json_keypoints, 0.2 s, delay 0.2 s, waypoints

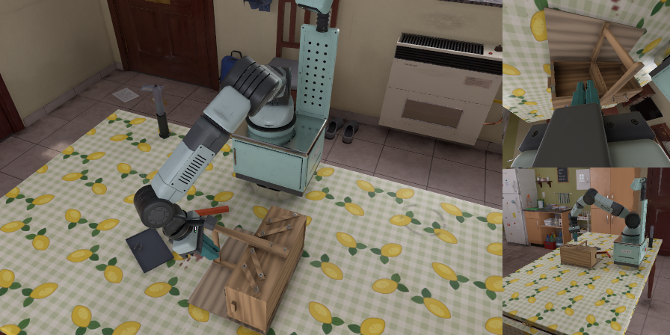R 486 16 932, -31 38 -87, -90 -40 15, 6. Camera 1009 379 1735, -69 -33 -64, -42 91 -2
{"arm": {"points": [523.5, -30.0, 1036.5, 497.8, 21.4, 930.3, 474.1, 10.8, 934.2]}}

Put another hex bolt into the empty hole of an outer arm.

{"arm": {"points": [538.4, -2.3, 1046.0, 507.6, 67.9, 953.1, 490.2, 58.1, 953.6]}}
